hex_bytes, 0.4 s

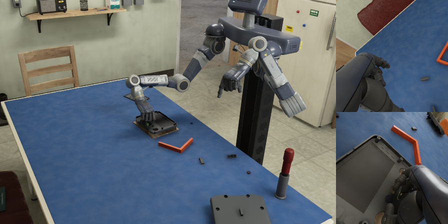R -91 939 1713, 0 100 1, 66 1 -75, 15, tips 17 25 106, 17 68 108, 6 43 74, -10 41 65, -22 40 59. L 285 624 1420, 0 100 0, 86 0 52, 72, tips 15 12 123, 15 -105 124, 6 -43 75, -10 -40 66, -22 -39 60. Base. Camera 1728, 1 45 89, 100 -2 0

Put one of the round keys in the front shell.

7D87D06C085B7BE81BD778008008008008008008008008008007F380F80B7F380B8E98218BD80D7EF8A284880272B80180291A78E800800800800800800800800800800800800
